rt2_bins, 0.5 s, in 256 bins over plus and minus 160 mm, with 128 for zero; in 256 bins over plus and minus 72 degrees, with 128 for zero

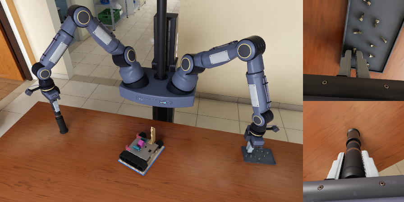R 419 -473 177, 0 0 -100, -50 -87 0, 32. L 326 543 18, 0 0 -100, 98 20 0, 8. Base. Camera 1143 244 915, -76 -20 -62, -24 97 -1

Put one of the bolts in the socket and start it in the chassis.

0 128 128 128 128 128 128 255 129 128 126 128 128 128 255 128 128 128
